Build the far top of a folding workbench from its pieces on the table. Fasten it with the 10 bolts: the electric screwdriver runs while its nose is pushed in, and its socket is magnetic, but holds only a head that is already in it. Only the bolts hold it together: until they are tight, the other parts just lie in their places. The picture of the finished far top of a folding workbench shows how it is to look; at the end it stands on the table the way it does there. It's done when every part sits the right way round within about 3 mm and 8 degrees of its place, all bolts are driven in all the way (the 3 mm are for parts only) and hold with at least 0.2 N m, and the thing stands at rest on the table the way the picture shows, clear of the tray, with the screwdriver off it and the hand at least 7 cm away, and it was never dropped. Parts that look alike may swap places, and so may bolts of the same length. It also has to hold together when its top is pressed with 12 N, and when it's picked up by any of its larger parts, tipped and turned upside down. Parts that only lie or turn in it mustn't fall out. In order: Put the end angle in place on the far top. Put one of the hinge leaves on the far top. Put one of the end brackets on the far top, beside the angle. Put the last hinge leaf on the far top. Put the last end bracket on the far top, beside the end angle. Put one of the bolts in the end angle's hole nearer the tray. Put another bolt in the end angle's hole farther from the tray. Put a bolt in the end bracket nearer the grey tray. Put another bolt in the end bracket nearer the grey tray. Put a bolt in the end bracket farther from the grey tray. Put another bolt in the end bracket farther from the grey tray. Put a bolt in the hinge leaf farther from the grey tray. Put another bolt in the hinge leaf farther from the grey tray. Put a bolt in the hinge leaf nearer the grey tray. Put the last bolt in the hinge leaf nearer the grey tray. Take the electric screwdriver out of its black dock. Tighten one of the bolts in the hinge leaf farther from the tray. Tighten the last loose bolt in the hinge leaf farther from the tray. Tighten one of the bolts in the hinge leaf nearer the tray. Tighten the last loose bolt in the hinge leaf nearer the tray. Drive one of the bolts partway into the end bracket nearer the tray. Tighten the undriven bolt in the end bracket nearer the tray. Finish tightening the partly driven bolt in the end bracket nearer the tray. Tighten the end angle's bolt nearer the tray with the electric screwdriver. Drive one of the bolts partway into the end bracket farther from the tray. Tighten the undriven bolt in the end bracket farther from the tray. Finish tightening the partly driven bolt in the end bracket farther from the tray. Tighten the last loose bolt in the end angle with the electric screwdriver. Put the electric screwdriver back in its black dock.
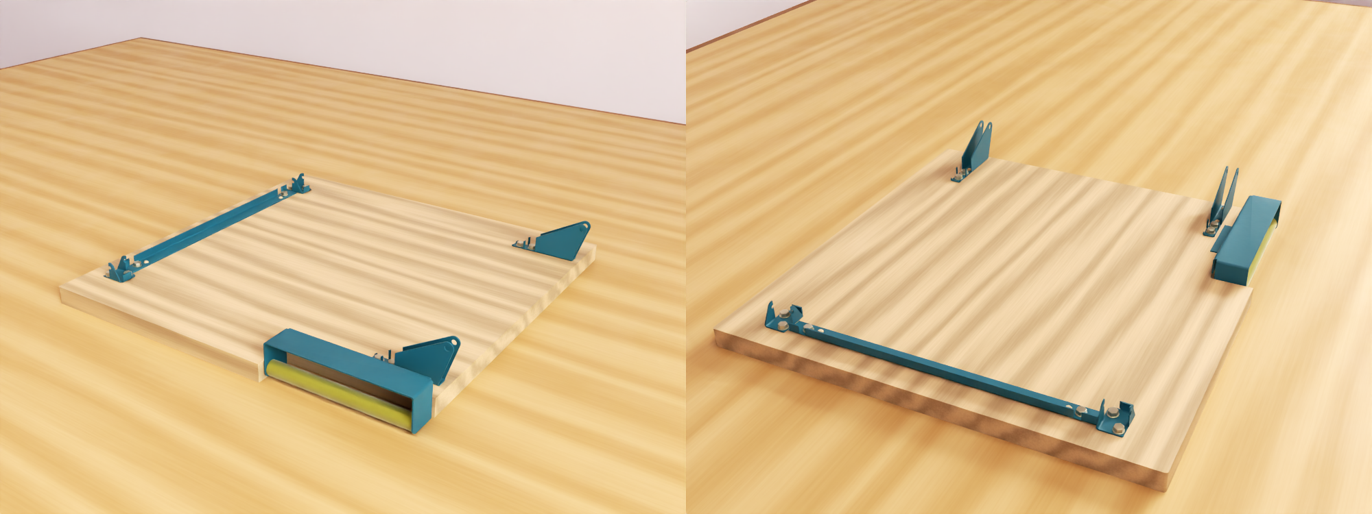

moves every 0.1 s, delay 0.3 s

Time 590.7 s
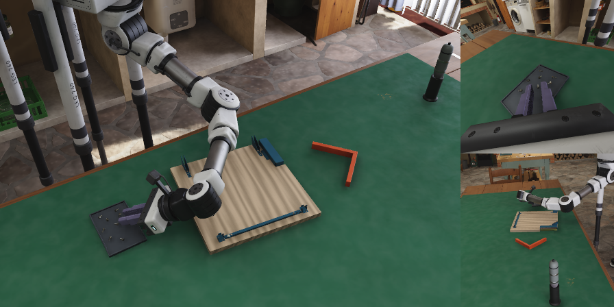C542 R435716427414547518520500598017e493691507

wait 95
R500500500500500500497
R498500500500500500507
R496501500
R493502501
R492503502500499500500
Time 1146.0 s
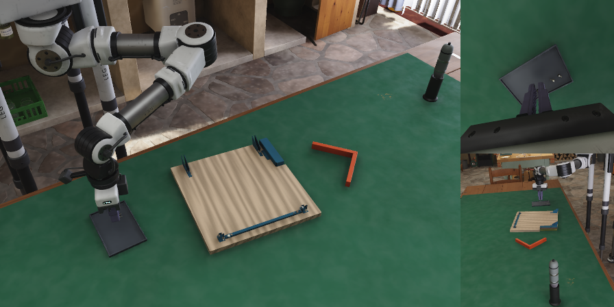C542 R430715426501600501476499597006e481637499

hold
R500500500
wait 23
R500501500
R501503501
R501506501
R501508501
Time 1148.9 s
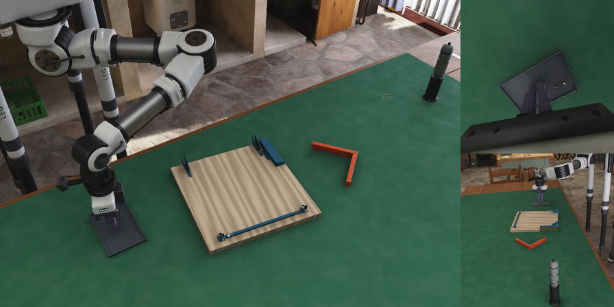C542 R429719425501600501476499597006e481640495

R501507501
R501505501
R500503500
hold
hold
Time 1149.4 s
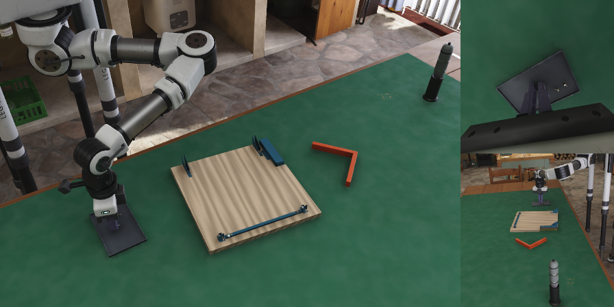C542 R429721425501600501476499597006e481642495

hold
hold
R500501500500500500514
R500501500500500500507
hold
R500500500
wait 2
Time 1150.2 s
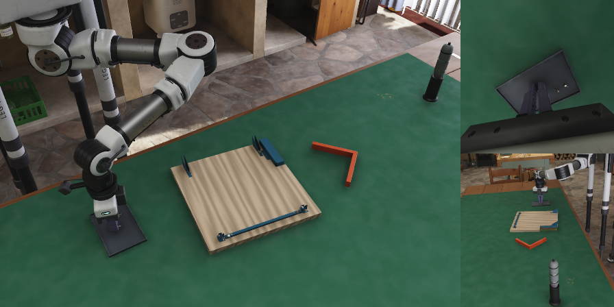C542 R429722425501600501476499597013e481642495

hold
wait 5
R500491500
R500480500
R500481500
R500491500
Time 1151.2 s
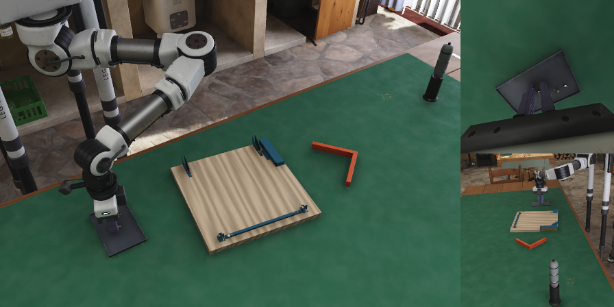C542 R429722425501600501476499597013e481642495

hold
hold
hold
hold
hold
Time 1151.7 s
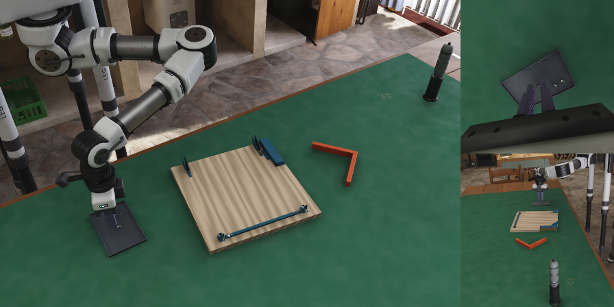C542 R429716425501600501476499597013e481638496

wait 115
R500496500
R500492500
R500487500
R500485500
R500486500
R500488500
R500492500
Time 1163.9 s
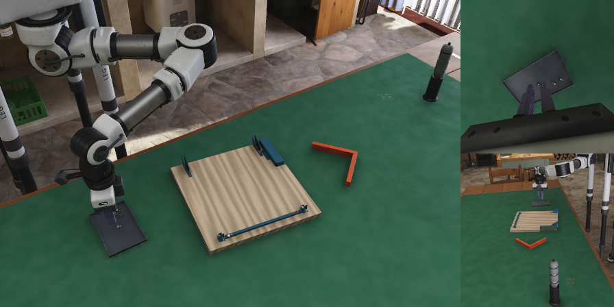C542 R429713425501600501476499597013e481637496

hold
hold
hold
hold
B500501504
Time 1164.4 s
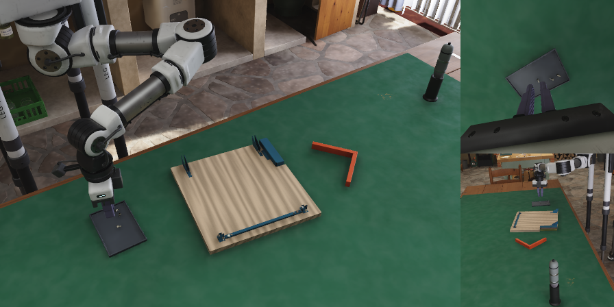C542 R429708425501600501476499597013e480634497

B499503514
B497506530
B495510546
B493513559
B492514568
B492514572
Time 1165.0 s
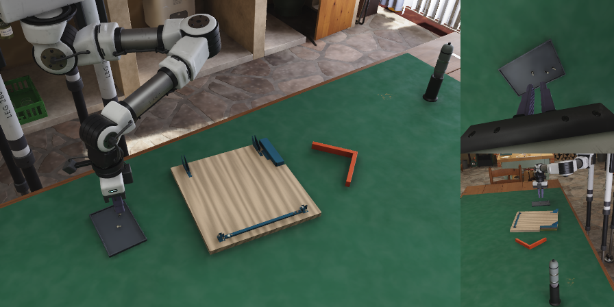C542 R436708431501600501470499595013e483634503

B492514572
B492514568
B493513560
B495510548
B497507532
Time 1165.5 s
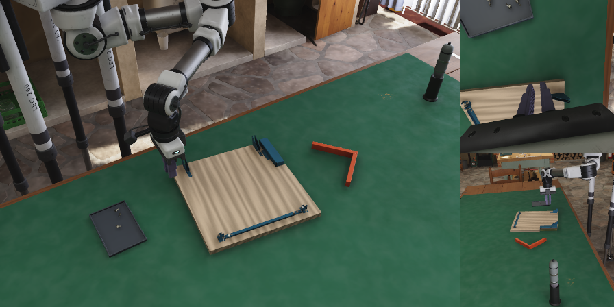C542 R465708462500600501448499586013e492634542

B499503516
R500500500500500500500
hold
hold
R500500500
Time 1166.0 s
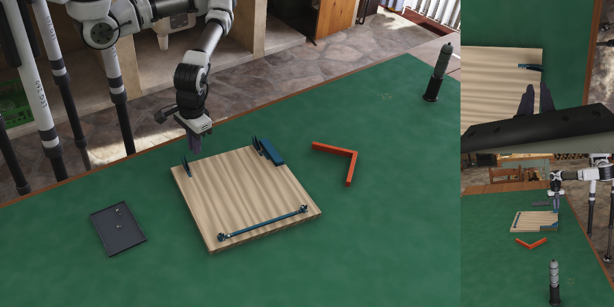C542 R476708481500600501438500578013e493634568

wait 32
R500500500500500500504
R499499499500499499500
R497497496500496499500
R494496492501491497500
R491496489502485495500
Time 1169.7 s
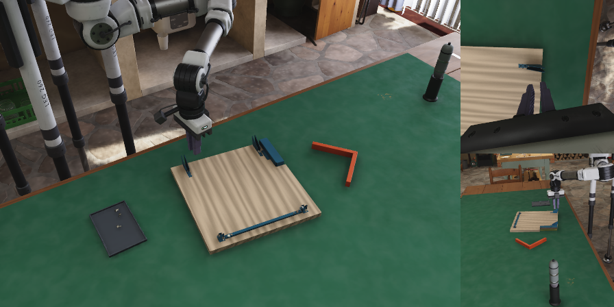C542 R476708481500600501438500578013e493634568

R488497486502479492500
R485497483501473489500
R484498481501469487500
R484499481500468487500
R485499481498468487500
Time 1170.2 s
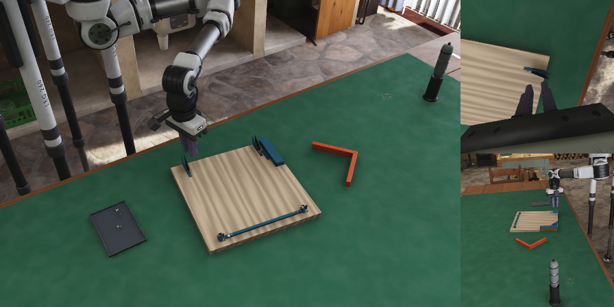C542 R473707477507600503424503565017e496631559

R484499481496469486500e502500447
R484499481495469485500
R484499481494469484500
R484499481493470484500e489489441
R484498481492470484500e484483441
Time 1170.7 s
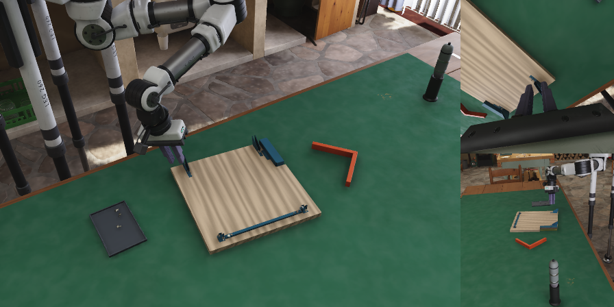C542 R465706467526596511404525516017e499628533

R484498481491471483500e480485443
R484498481490472483500e475483444
R484499480489473482500
R484497480487473482500e471492451
R483499481486474482500e466489454
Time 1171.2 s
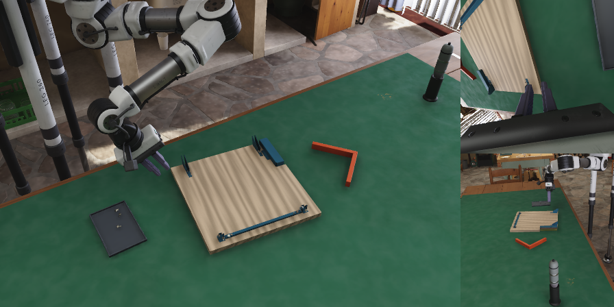C542 R456705457545587518421549463017e493623504

R484497481485475481500
R484497481484476481500e465496459
R483498481484477481500e461493461
R484498480483478480500
R483498480481479479500
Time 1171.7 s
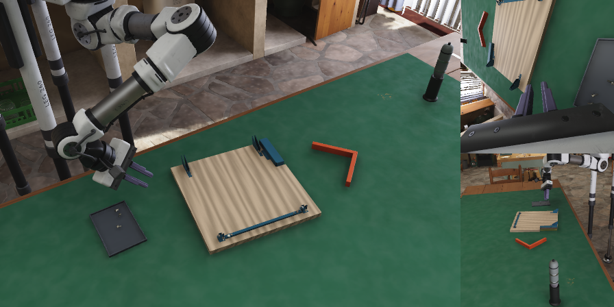C542 R448704447562575524465554423017e477618479

R483498481481480479500e459500470
R483499480481482479500e454497471
R483501480482484481500
R483507481484488485500
R485515483489492489500e466512482
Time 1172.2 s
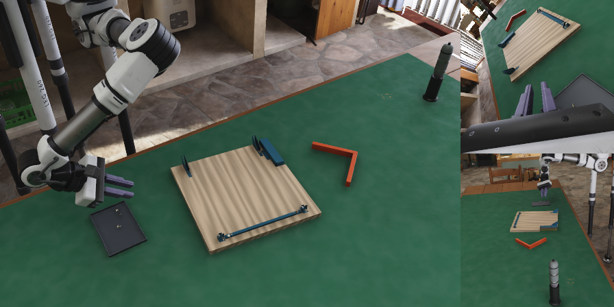C542 R440703437575559530514530406017e458618461

R486522484494495493500e454502482
R487524486497498497500e459504486
R489524488
R492521492
R495514493
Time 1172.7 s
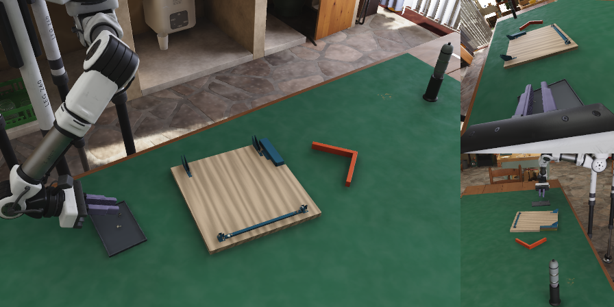C542 R432708428582546533537502407017e437621450

R496508496
hold
hold
hold
hold
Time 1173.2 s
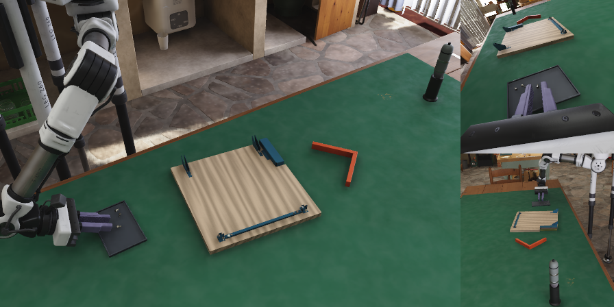C542 R428717424582546533537500407017e429627447

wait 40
R500500500500500500496
R502501501
R504501502500501500500
R506502503500502500507
R507503503500502500500
R508504504500502500500
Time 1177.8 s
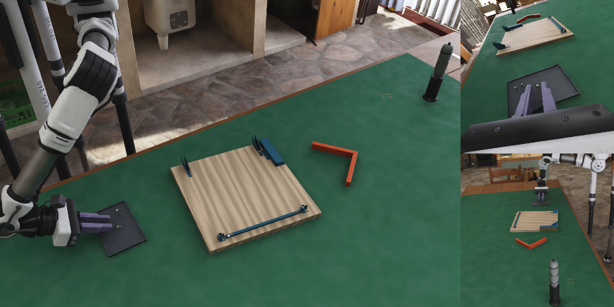C542 R428717424582547533537500407017e429627447

R508504504500502500500
R506504503
R503504501500501500500
R501504500
R500503500
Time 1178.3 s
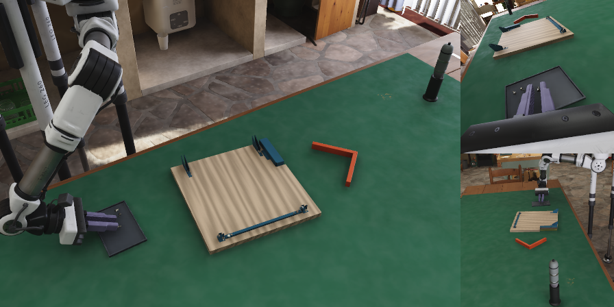C542 R431719426583547530534500406014e432627447

hold
hold
hold
hold
hold
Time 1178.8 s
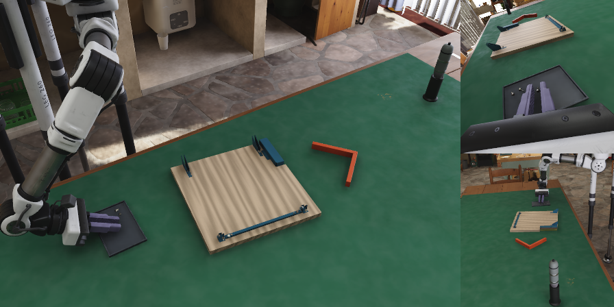C542 R432720426584547529533500406014e432628447

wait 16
R499500500
hold
hold
hold
hold
hold
hold
hold
hold
hold
hold
R500500500500500500497
hold
hold
hold
hold
R500500500500500500497
hold
R500500500500500500497
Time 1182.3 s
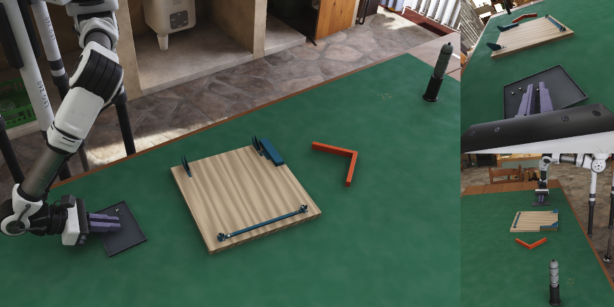C542 R432720426584547529533500406011e432628447

hold
hold
R500500500500500500508
hold
hold
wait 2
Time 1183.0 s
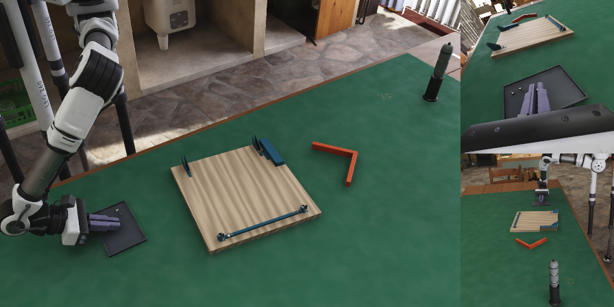C542 R432720426584547529533500406005e432628447

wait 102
R500499500
R500496500
R502490502
R506482505
R512474508
R518468511501501502500
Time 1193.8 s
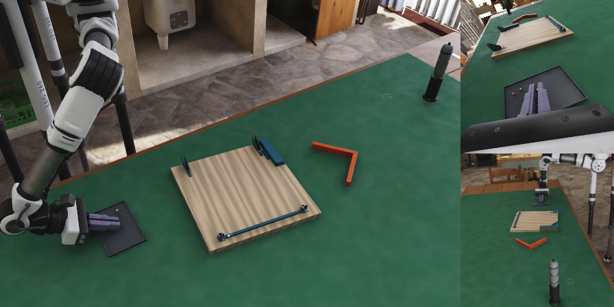C542 R432719426584547529533500406005e432627447

R525469516504502505500e533469521
R531475520506503509500e546475527
R536485524509506514500e557483535
R540494527512509518500e562489543
R542500530513511521500e566498552
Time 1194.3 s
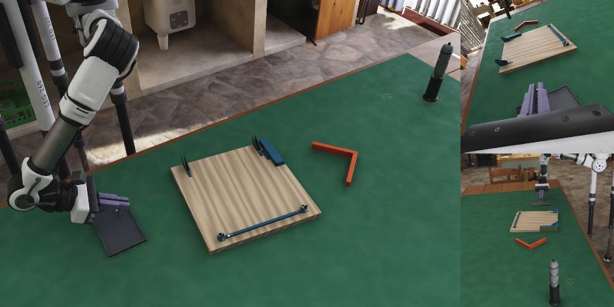C542 R440706432582550529531505405005e441614453

R543502530513512522500e566503559
R543503530512513522500e559504565
R542503529511514522500e551506570
R542503530510515522500e543507574
R543503530509516522500e537511578
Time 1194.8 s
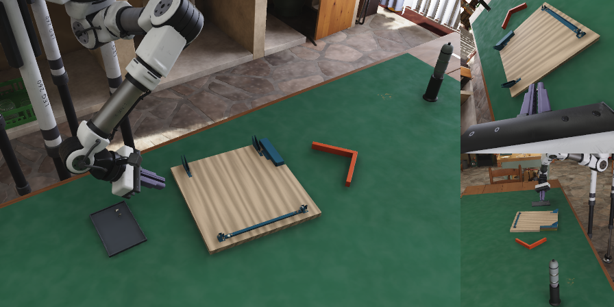C542 R461704446566569528507531405005e472610477

R544502530508517522500e529513578
R542502530508517522500
R542502530506518522500
R542502530505519522500
R542501531504519522500
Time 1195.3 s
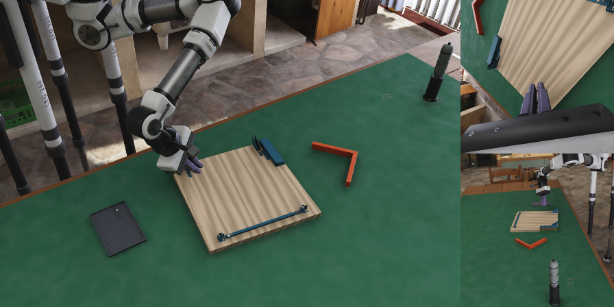C542 R483705461543587526467542415005e494615514

R542501530502520522500
R541501530501520521500
R541502530500520521500
R538501528499519519500
R534502524498516517500
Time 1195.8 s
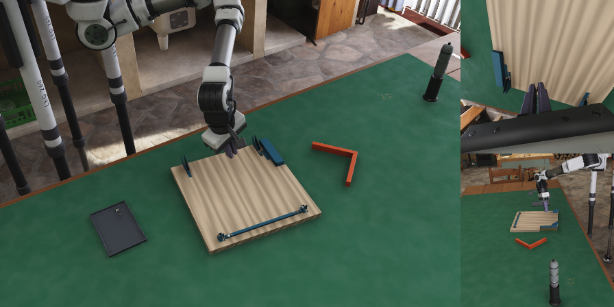C542 R504706476515596523428526435005e496617545

R526502518498513512500
R517503512499509508500
R510502507500505504500
R504501503
hold
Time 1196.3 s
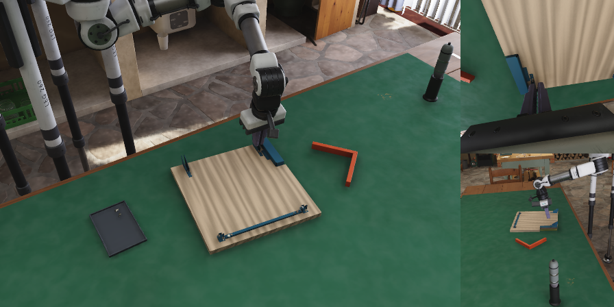C542 R521707488492598520409501458005e495624558

hold
hold
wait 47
R500503500
R501507501
R501511502
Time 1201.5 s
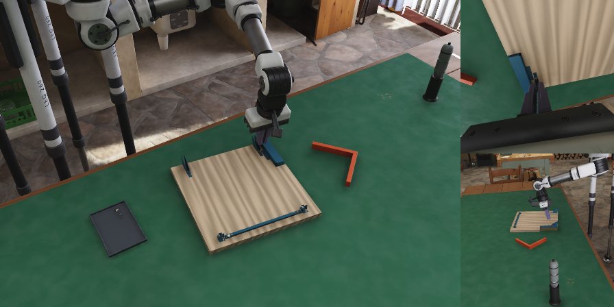C542 R522707489491598520408499460005e495626558

R501512502
R500511501
R500509501
R500505501
hold
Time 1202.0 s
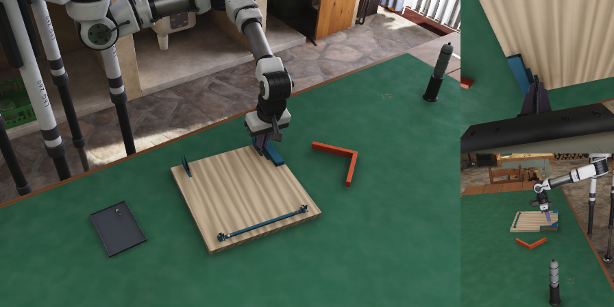C542 R522711490491597520408499460005e496627558

R500500500
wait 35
R501502498
R502505496
R502507495
R502508495
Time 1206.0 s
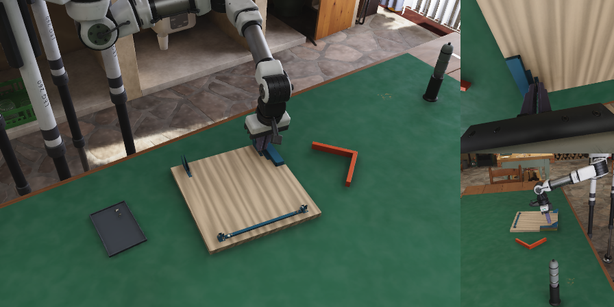C542 R522713490491598520408499460005e496629558

R501508497
R501506499
R500503500
R500501500
hold
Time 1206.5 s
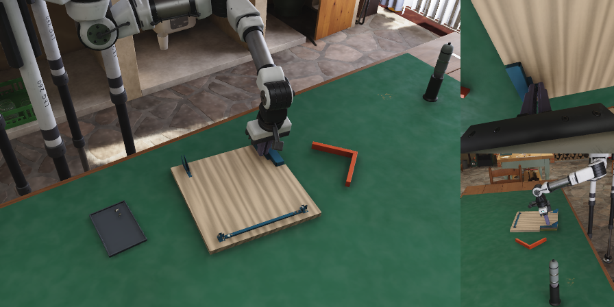C542 R523717488491597520408499460005e497631556

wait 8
R500501500
R500503500
hold
hold
hold
hold
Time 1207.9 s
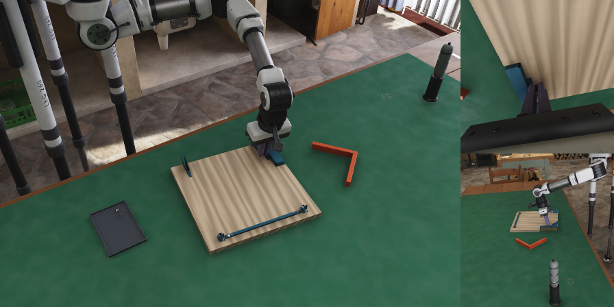C542 R523718488491598520408499460005e497632556

hold
hold
hold
hold
hold
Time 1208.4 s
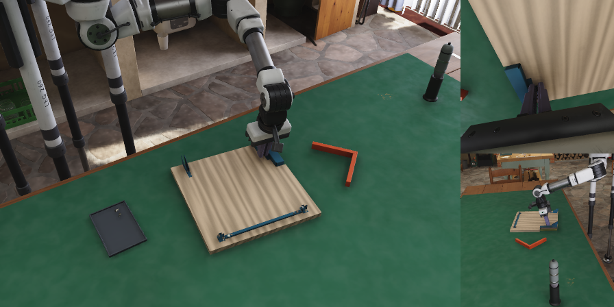C542 R523718488491598520408499460005e497632556

hold
hold
R500501500
R500502500
R500502500
R500503500
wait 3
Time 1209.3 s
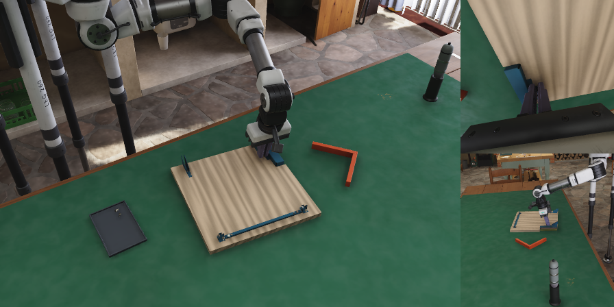C542 R523718488491597520408499460005e497632556

hold
hold
R500500500500500501514
R500500500500500501505
R500500499500500500500
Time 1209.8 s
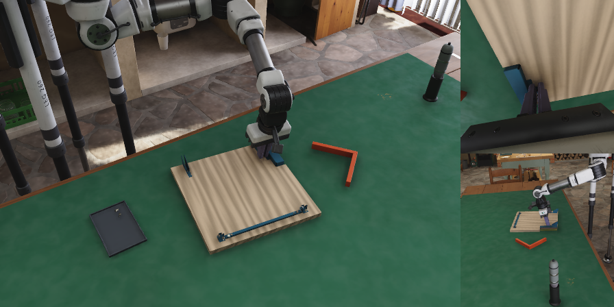C542 R523719488491598520408499460005e497632556

hold
hold
hold
hold
hold
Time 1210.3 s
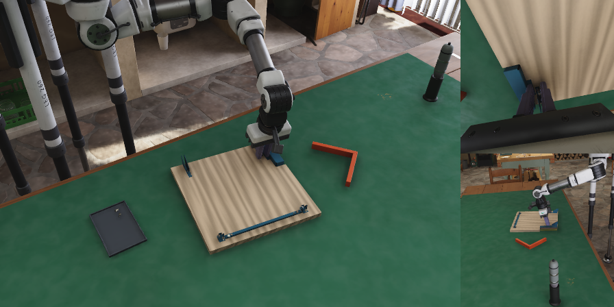C542 R523719488490597520408499461015e497632555

hold
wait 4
R500499501
R499494501
R499488502
R499484503
